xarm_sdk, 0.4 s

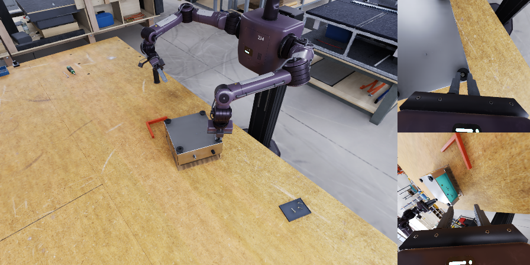R 517 -316 965, -1 75 -66, -50 -57 -65, 48. L 550 196 913, -17 -22 -96, -77 63 -1, 15. Base. Camera 1136 780 1748, -45 -56 -70, -78 62 0
right.set_servo_cartesian([516.8, -315.8, 964.6, -135.3, 22.5, -20.5])
right.set_gripper_position(372)
left.set_servo_cartesian([550.4, 196.3, 912.6, -179.4, -16.3, -129.6])
left.set_gripper_position(119)
base.move(0.0, 0.0, 0.0)

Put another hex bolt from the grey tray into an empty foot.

right.set_servo_cartesian([516.7, -315.7, 964.6, -135.4, 22.4, -20.5])
left.set_servo_cartesian([550.5, 195.7, 929.6, -179.5, -16.0, -126.4])
base.move(0.0, -0.1, 0.0)
